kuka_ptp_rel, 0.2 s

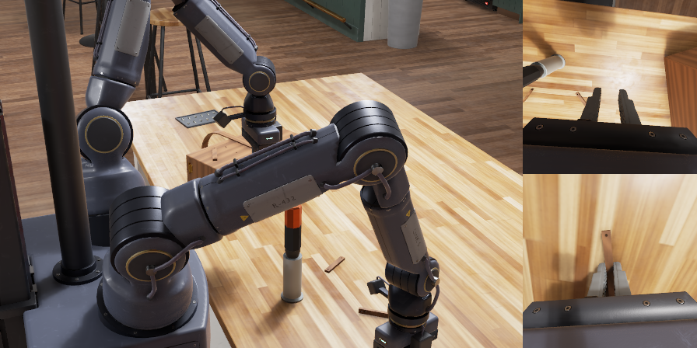R joints 10 60 -2 94 -41 28 -80, 482 -247 772, 0 0 -100, 96 27 0, 10. L joints -3 23 -4 117 -28 43 20, 393 232 973, 1 0 -100, 0 100 0, 26. Torso joints 580. Base. Camera -103 -1123 1673, 31 84 -44, 94 -35 -1

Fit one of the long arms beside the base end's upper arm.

R: PTP_REL {A1 0.37, A2 -0.47, A3 0.54, A4 0.12, A5 0.31, A6 0.36, A7 -0.34}
R: GRIP(0.0)
L: PTP_REL {A1 0.75, A2 -0.03, A3 0.58, A4 -0.18, A5 0.83, A6 0.01, A7 -1.37}
